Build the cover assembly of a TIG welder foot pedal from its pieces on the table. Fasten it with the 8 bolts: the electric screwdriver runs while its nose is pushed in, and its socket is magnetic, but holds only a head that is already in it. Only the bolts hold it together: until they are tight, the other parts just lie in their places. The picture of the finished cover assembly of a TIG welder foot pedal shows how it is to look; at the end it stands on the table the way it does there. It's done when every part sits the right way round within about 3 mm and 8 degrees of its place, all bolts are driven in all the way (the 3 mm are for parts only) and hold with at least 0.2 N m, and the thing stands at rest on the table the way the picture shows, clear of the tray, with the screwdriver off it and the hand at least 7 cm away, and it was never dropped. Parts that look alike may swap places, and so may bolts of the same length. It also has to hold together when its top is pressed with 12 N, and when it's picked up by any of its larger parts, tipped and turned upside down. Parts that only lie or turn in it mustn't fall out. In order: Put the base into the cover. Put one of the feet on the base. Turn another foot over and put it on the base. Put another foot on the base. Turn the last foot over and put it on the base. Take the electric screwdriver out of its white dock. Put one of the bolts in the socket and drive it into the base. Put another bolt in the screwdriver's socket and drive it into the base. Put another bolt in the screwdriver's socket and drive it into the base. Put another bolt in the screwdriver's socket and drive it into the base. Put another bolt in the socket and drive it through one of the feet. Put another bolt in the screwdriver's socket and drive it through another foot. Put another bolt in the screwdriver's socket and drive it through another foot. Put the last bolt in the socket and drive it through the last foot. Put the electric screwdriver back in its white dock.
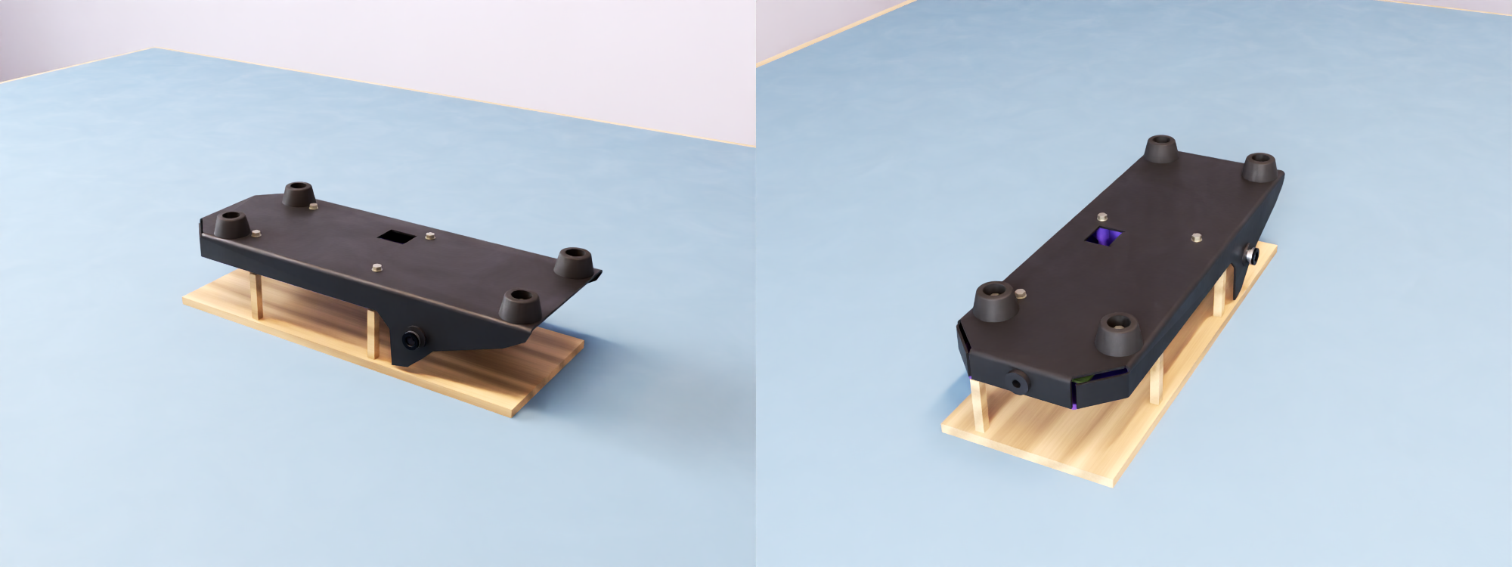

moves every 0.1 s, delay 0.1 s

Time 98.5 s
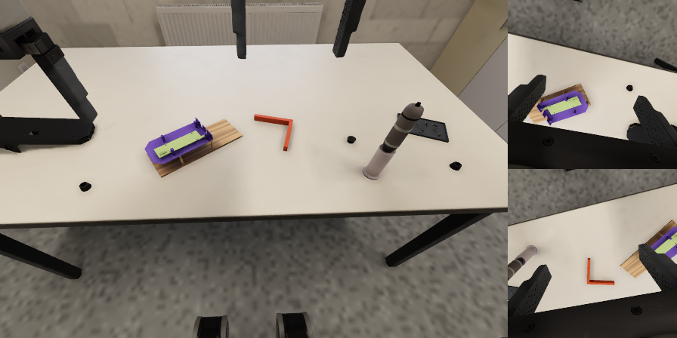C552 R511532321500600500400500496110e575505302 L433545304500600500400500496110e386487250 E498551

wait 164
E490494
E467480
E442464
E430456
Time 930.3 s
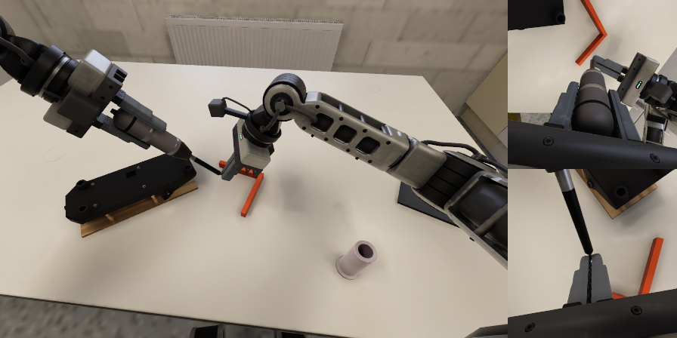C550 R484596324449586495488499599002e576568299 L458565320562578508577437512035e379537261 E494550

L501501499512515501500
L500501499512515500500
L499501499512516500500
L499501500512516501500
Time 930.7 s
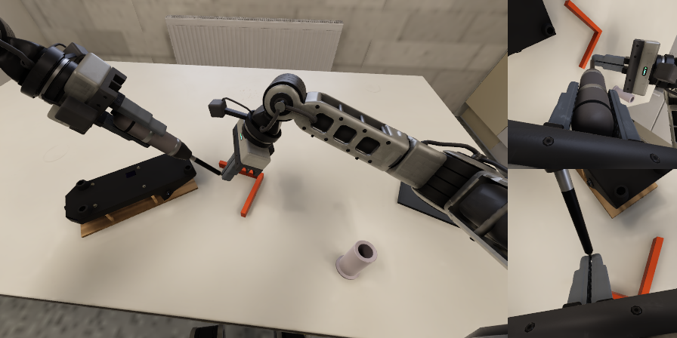C550 R484597324449586494488500599002e576568299 L458565320563577509577438487035e379538261 E494550

L500501500512515501500
L501501501512515501500
L501500500513515502500
L501500500513515502500
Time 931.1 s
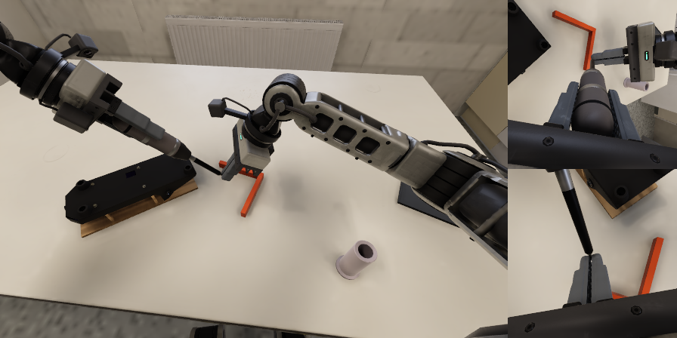C550 R484597324449586495488499599002e576568299 L458565321564577508572445459035e379539261 E494550

L501500500512515501500
L500499500512515501500
L501499500513515501500
R500502499 L501499500513515500500
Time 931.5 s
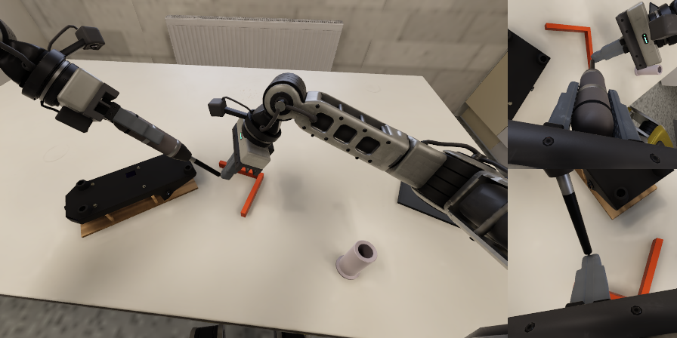C550 R484596324449586495488499599000e576568299 L458565320563577508560459431035e379540261 E494550

R500502499 L501500500512515500500
R500499500 L500499500498497499500
hold
hold
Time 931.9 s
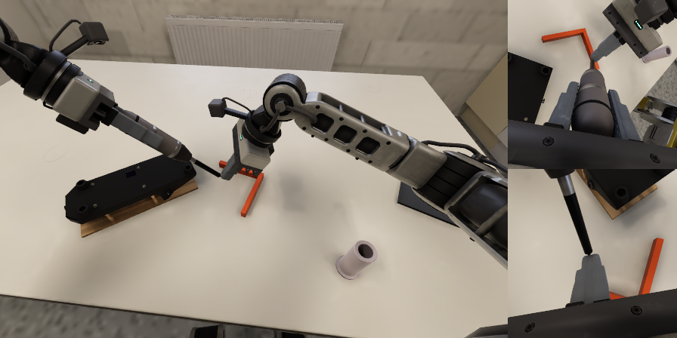C550 R484596324449586495488499599000e576568299 L458566320563577508557461428035e379541261 E494550

L500499500500500500500
hold
hold
hold
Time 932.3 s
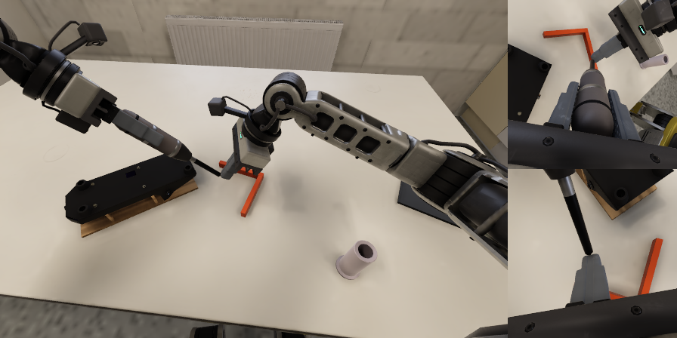C550 R484596324449586494488499599000e576568299 L458566320563577508558461428035e379541262 E494550

hold
hold
hold
hold
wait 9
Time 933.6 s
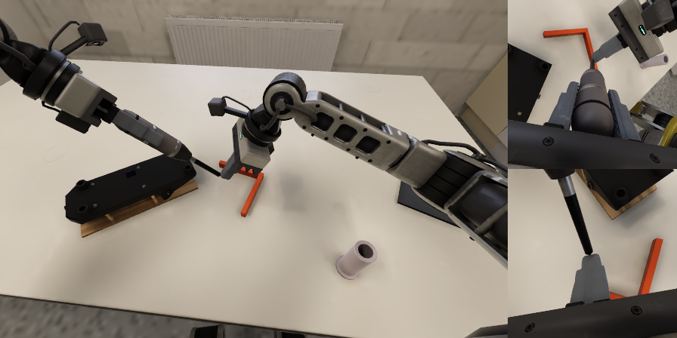C550 R484596324449586494488499599000e576568299 L458566320563577508558461428035e379541262 E494550

hold
hold
hold
hold
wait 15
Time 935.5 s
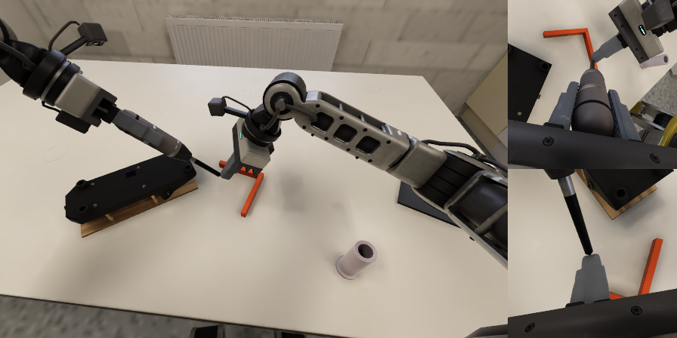C550 R484596324449586494488499599000e576568299 L458566320563577508558461428035e379541262 E494550

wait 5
L498497499
L495493499
L493490499
L492490499
L494492499
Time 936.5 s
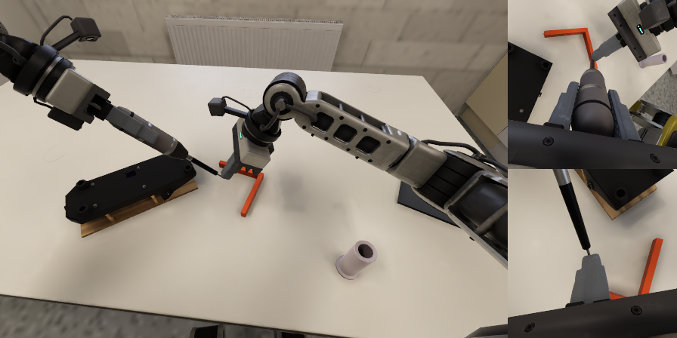C550 R484596324449586494488499599000e576568299 L455563320563577508558461428035e379540260 E494550

hold
hold
hold
hold
hold
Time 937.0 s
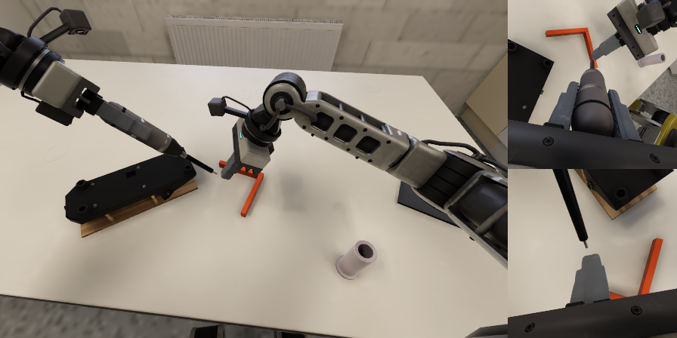C550 R484596324449586494488499599000e576568299 L455562320563577508558461428035e378539260 E494550

hold
hold
hold
hold
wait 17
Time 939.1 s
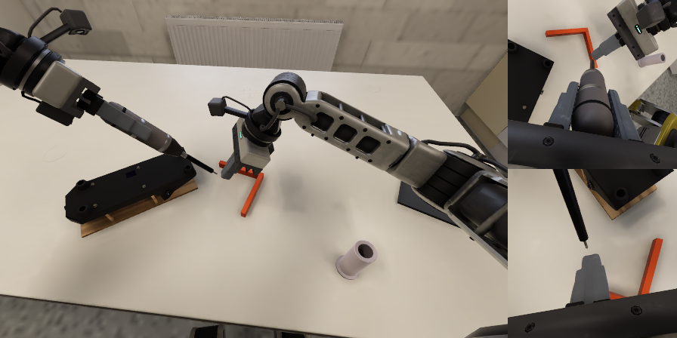C550 R484596324449586494488499599000e576568299 L455562320563577508558461428035e378539260 E494550

hold
hold
hold
hold
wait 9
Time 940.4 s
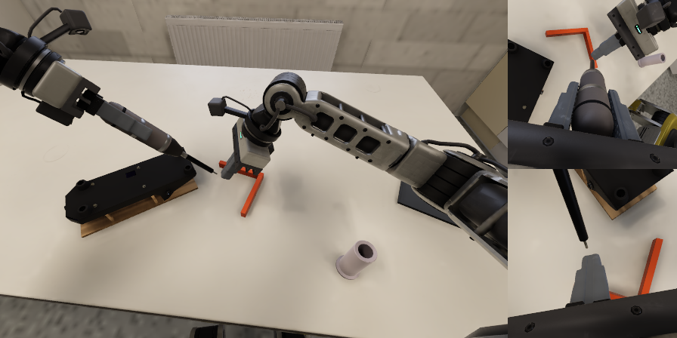C550 R484596324449586494488499599000e576568299 L455562320563577508558461428035e378539260 E494550

hold
hold
hold
hold
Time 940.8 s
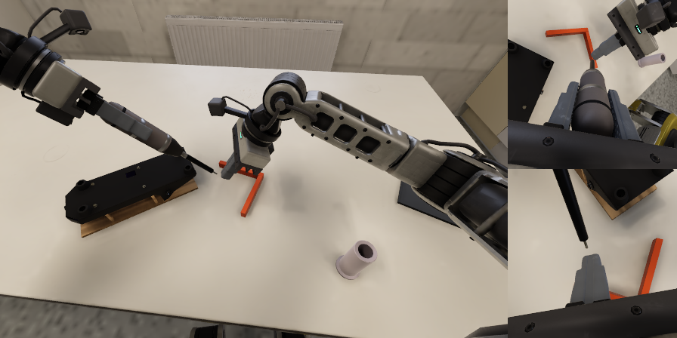C550 R484596324449586494488499599000e576568299 L455562320563577508558461428035e378539260 E494550

hold
hold
hold
hold
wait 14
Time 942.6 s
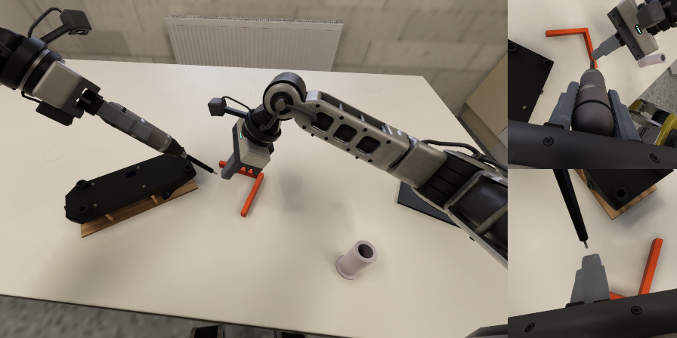C550 R484596324449586494488499599000e576568299 L455562320563577508558461428035e378539260 E494550

hold
hold
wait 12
L499498500
R493501501 L495493500500501501500
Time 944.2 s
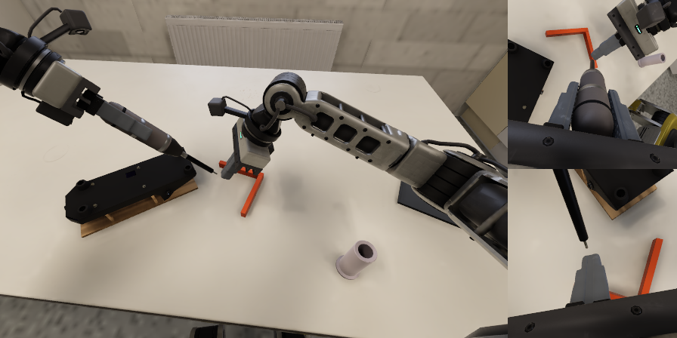C550 R484596324449586494488499599000e576568299 L455562320563577508558461428035e378539260 E494550

R482501504500500501514 L490485499501501503500
R469499506500500503507 L481479499501502507500
R459497508500500504500 L472478500501503510500
R453495509500500505505 L467481502501504510500
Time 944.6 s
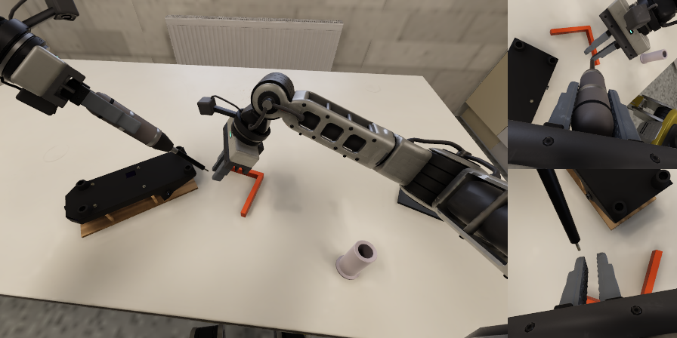C550 R472596326446584494488499599004e565568301 L447554320555583507559467426035e378535261 E494550

R451495510500500505506 L465486502501503510500
R451495510500500505500 L464489502501503511500
R452495509500500506500 L463491503501504511500
R453498509500500506500 L464494503500504510500
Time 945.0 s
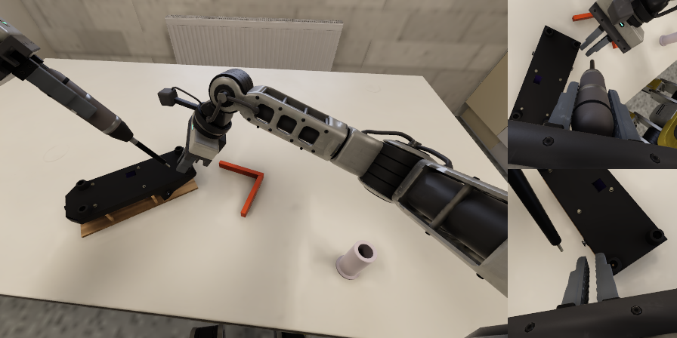C550 R451594330440580493488499599010e548566303 L432550321542591505559478423035e378531261 E494550

R456503509500501506500 L464496503500503510500
R465510507500501506500 L464498502500504510500
R478516505500500505500 L464499502500504510500
R489517503500500504500 L466502502500504511500e498493497
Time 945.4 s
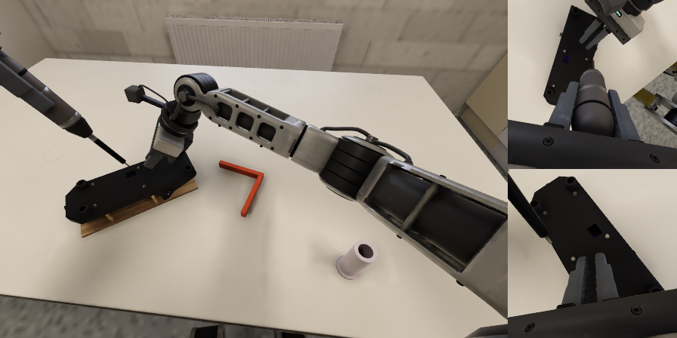C550 R437597333434575493488499599010e535565301 L418549322530595503558485420035e378529260 E494550

R496515501e496508494 L467505503500504511500e498490495
R500509499 L470508503500504511500
R501505500 L472511503499504512500
L480513503499504511500
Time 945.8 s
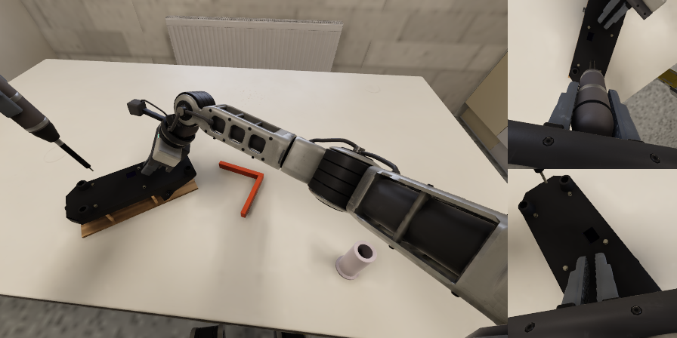C550 R435602333432573493488499599010e534567299 L404552323514599502555494416035e377527259 E494550

L489516502499504510500
L496516501500503507500
L500514500
L501509499
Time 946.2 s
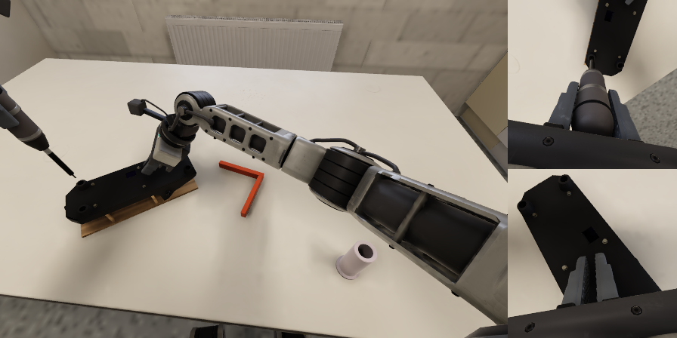C550 R435602334432573493488499599010e534567299 L400560324501600501551500414035e377528259 E494550

hold
hold
hold
hold
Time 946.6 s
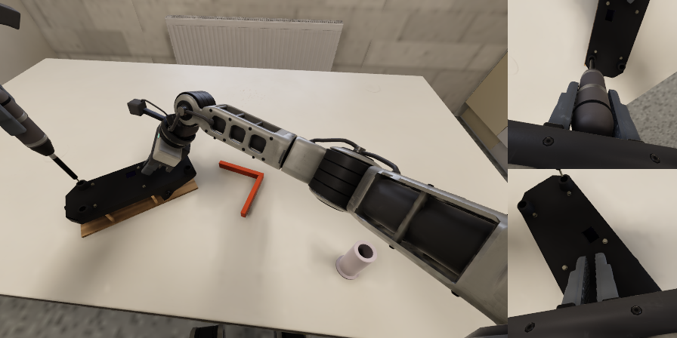C550 R435602334432573493488499599010e534567300 L400561323501600501551500414035e377529259 E494550

hold
hold
hold
hold
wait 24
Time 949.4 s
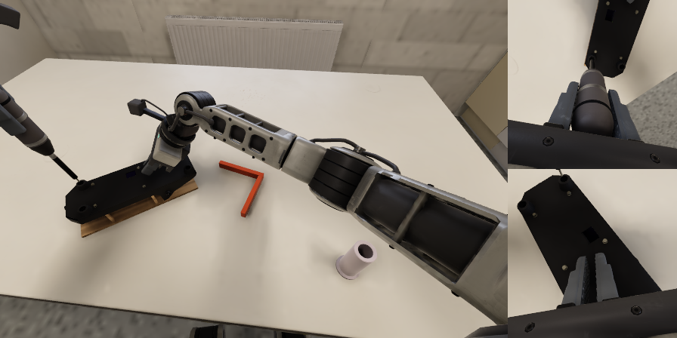C550 R435602334432573493488499599010e534567300 L400561323501600501551500414035e377529259 E494550

hold
hold
hold
hold
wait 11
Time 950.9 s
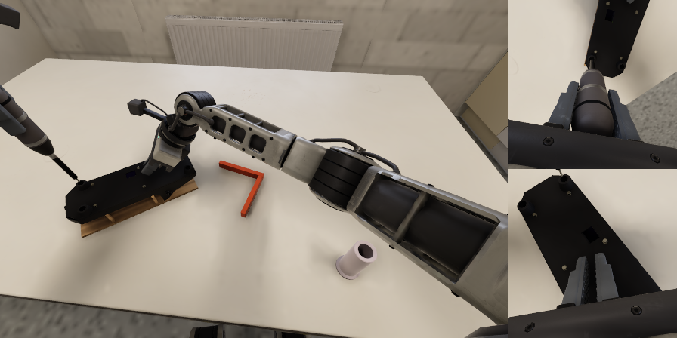C550 R435602334432573493488499599010e534567300 L400561323501600501551500414035e377529259 E494550

hold
hold
hold
hold
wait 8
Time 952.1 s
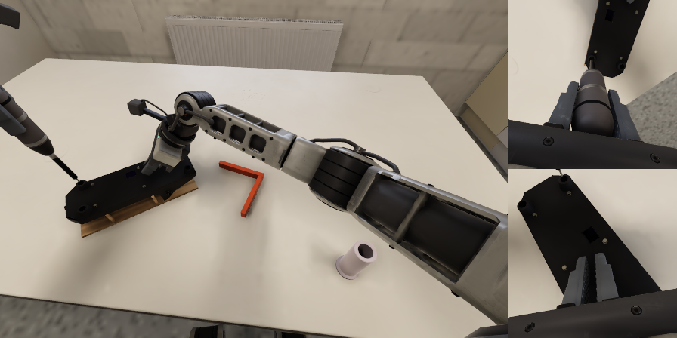C550 R435602334432573493488499599010e534567300 L400561323501600501551500414035e377529259 E494550

hold
hold
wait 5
L499501500
L499504501
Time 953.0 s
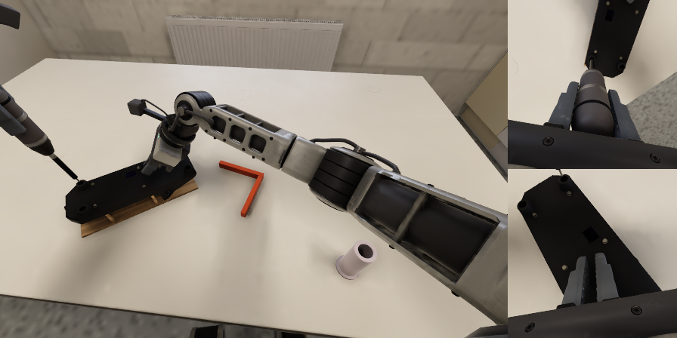C550 R435602334432573493488499599010e534567300 L400561324501600501551500414035e377529259 E494550

L499506501
L500506500
L500505499
L500503500
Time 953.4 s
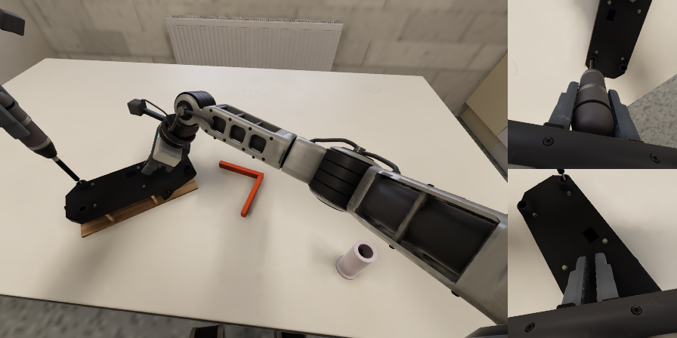C550 R435602334432573493488499599010e534567299 L400564324501600501551500414035e377530258 E494550

L500501500
L500501500
hold
L501500500
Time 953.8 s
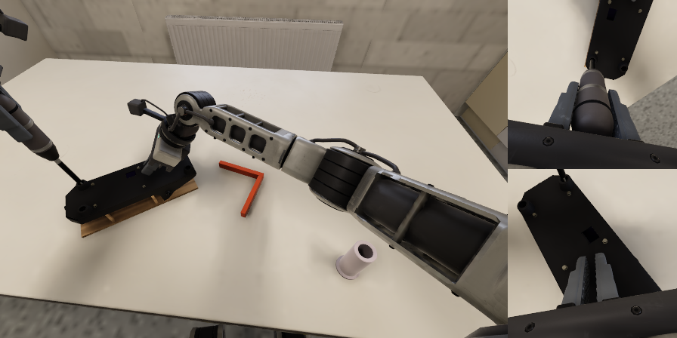C550 R435602334432573493488499599010e534567299 L400565324501600501551500414035e377530258 E494550

L501501500
L500502500
hold
hold
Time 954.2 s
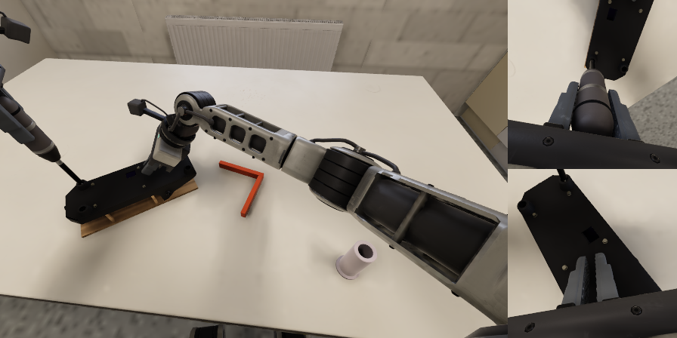C550 R435602334432573493488499599010e534567300 L400566324501600501551500414035e377530258 E494550

hold
hold
Le502508503
Re499500500
Le501503502
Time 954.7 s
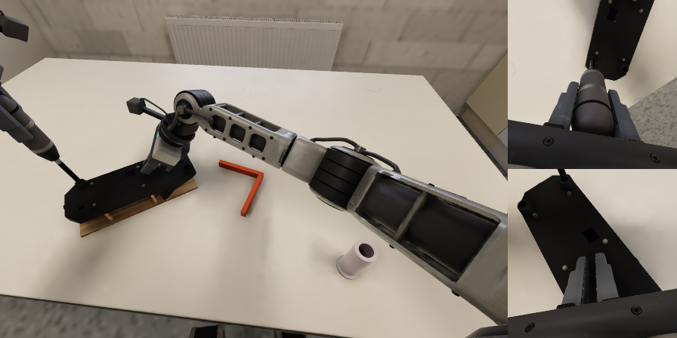C550 R435601333432573493488499599010e534567300 L400565324501600500551500414035e377531258 E494550

hold
hold
hold
hold
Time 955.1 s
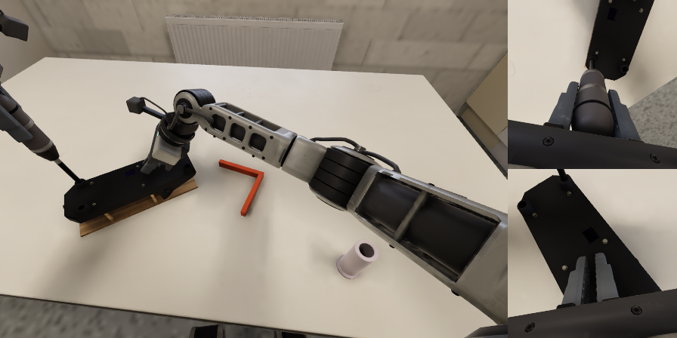C550 R435601334432573493488499599010e534567300 L400565324501600501551500414035e377531258 E494550

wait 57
L501499500
hold
L502500499
L501501499
hold
L501501500
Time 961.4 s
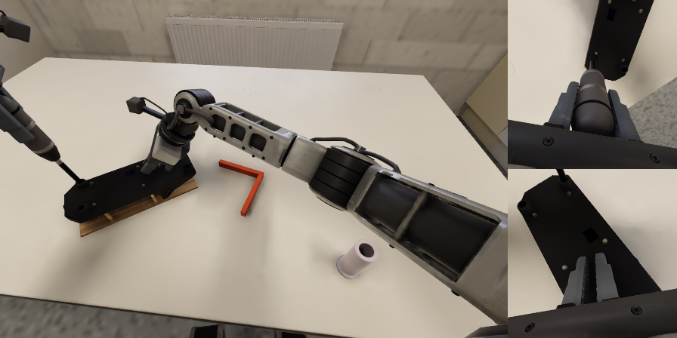C550 R435601334432573493488499599010e534567300 L400565324501600501551500414035e377532258 E494550

hold
L501501499
L500500499
L499500499
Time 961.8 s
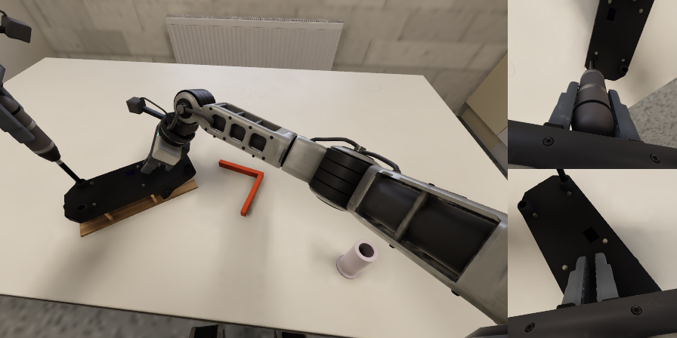C550 R435601334432573493488499599010e534567300 L400565324501600501551501414035e377532258 E494550

L499500500
L499500501499500500500
hold
L500500501
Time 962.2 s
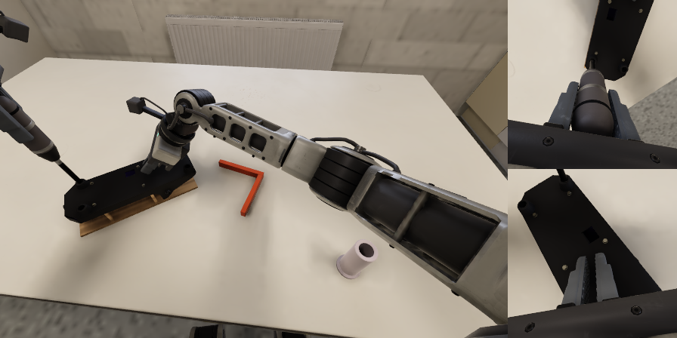C550 R435601334432573493488499599010e534567300 L400565324501600500551500414035e377532258 E494550

hold
L501499500
hold
hold
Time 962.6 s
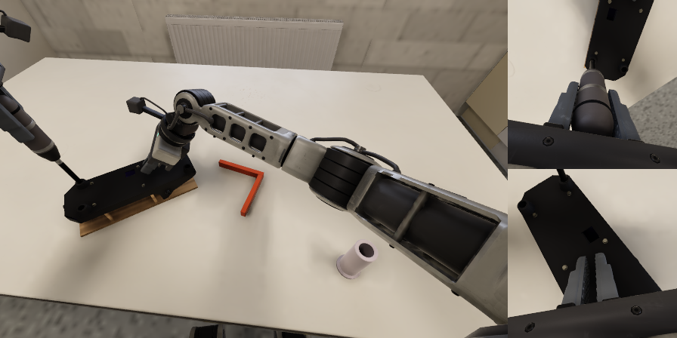C550 R435601334432573493488499599010e534567300 L400565324501600500551500414035e377532259 E494550

L500500499
hold
hold
L500500500
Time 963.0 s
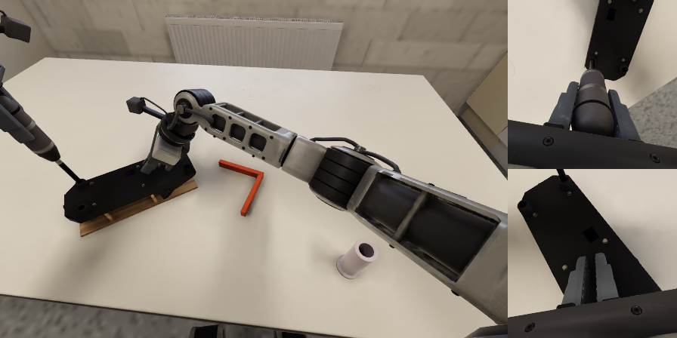C550 R435601334432573493488499599010e534567300 L400565324501600501551500414035e377532258 E494550

hold
Le503512504
hold
hold
hold
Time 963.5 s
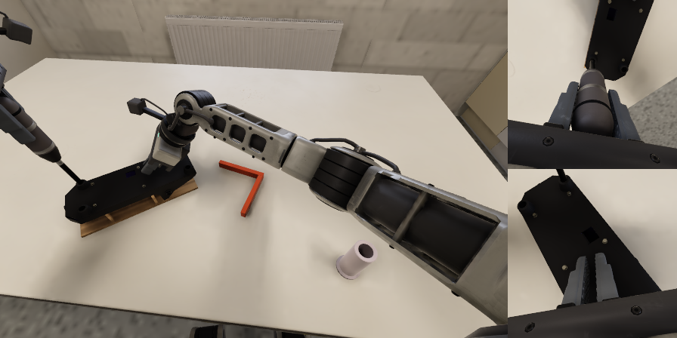C550 R435602334432573493488499599010e534567300 L400566324501600501551500414035e378535259 E494550

hold
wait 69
R500501500 L500501500
R500504500 L500503500
R500506500 L500504500
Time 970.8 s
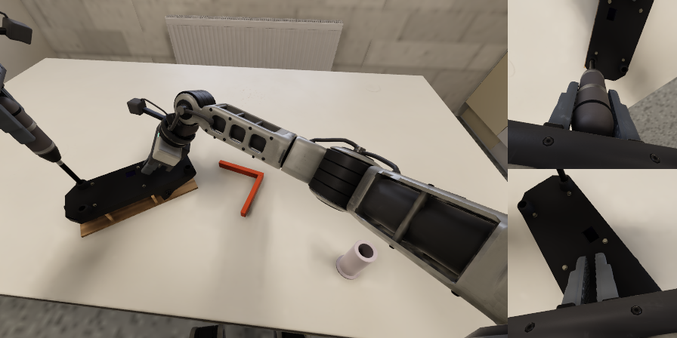C550 R435602334432573493488499599010e534567299 L400566324501600501551500414035e377535259 E494550

R500507500 L500504500
R500506500 L500504500
hold
hold
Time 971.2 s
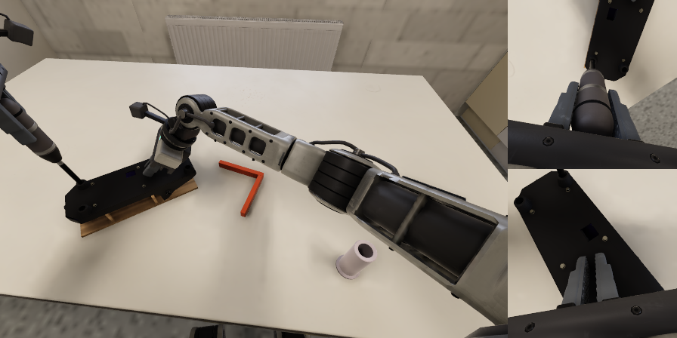C550 R435604334432573493488498599010e533568299 L400566324501600501551500414035e377535259 E494550

hold
hold
R499505500e500496502 L500504500
R499506500 L500505500
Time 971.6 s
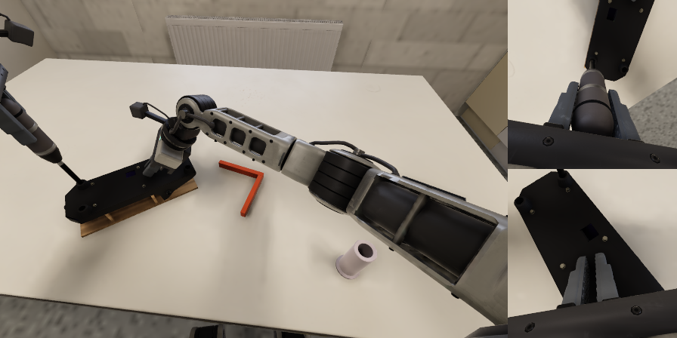C550 R435604334432573493488499599010e534567300 L400566324501600501551500414035e377536259 E494550

R500507500
hold
R500508500 L499505501
L499506501
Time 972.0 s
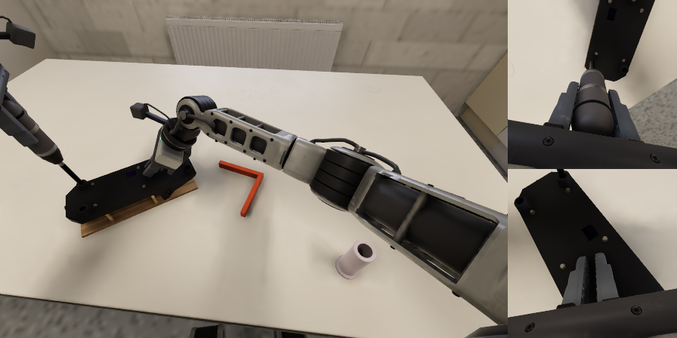C550 R435604334432573493488498599010e534567300 L400567324501600501551501414035e377536259 E494550

hold
L500505500
L500505500
R500509500 L500506500
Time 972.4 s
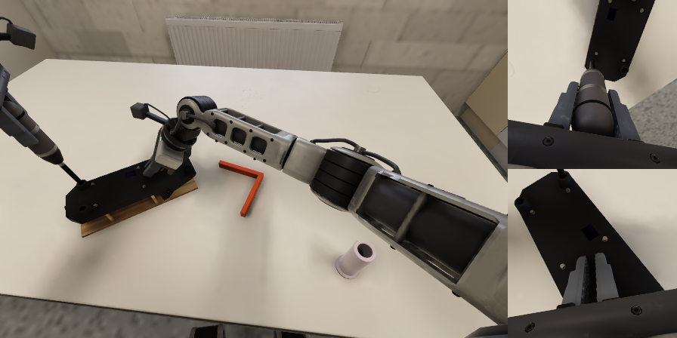C550 R435604334432573493488498599010e534567300 L400567324501600501551501414035e377536259 E494550

hold
hold
L499506501
hold
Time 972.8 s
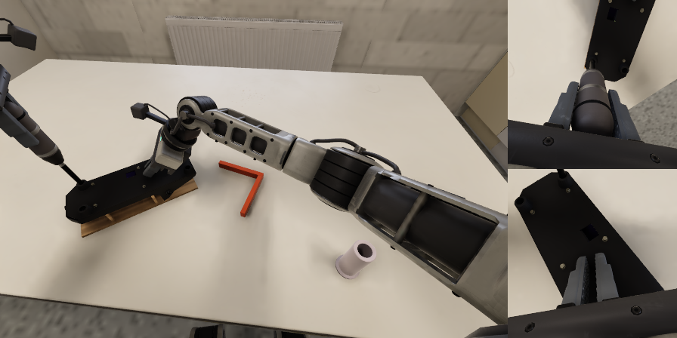C550 R435604334431572493488498599010e534567300 L400568324501600501551501414035e377536259 E494550

hold
hold
hold
L500506500
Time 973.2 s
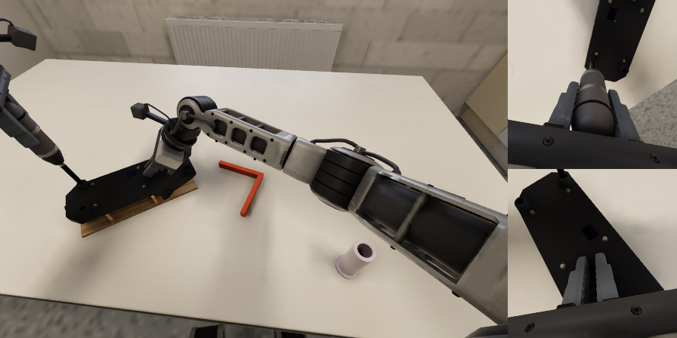C550 R435604334431572493488498599010e534567300 L400568324501600501551500414035e377536259 E494550

hold
hold
L499506501
hold
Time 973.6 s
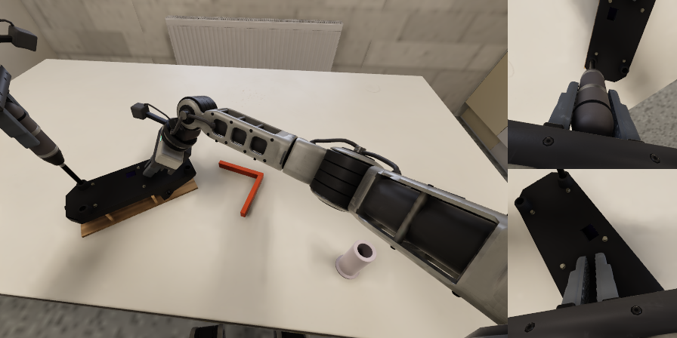C550 R435604334431572493488498599010e534567300 L400568324500600501551501414035e377536259 E494550

hold
hold
L500506500
hold
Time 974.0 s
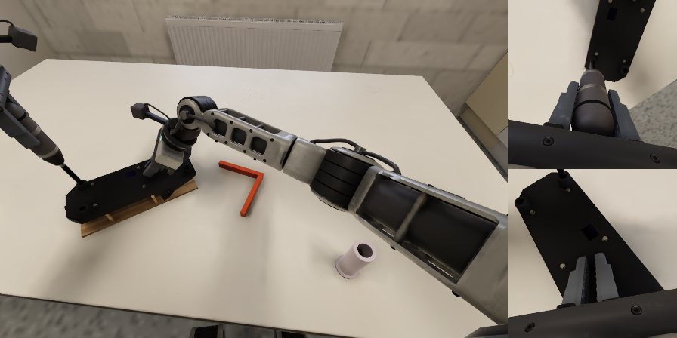C550 R435604334431572493488498599010e534567300 L400568324501600501551501414035e377536259 E494550

hold
L499506501
hold
hold
